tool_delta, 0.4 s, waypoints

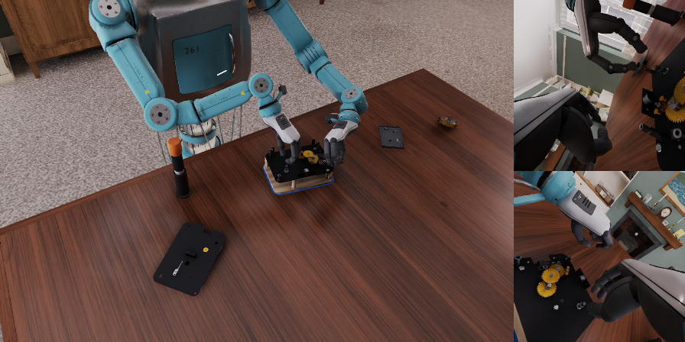R 92 821 864, 1 100 -2, 63 -2 -78, 17, tips 15 31 124, 24 63 126, 6 63 125. L 227 818 811, 1 75 -67, 58 54 61, 5, tips 18 -33 107, 18 -61 108, 7 -44 74. Base. Camera 1698, 0 72 70, 100 0 0

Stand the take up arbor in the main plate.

R500500498500500500501t500500500i500500500m500501500 L500500500t500500500i501500500m500500499 B500500500
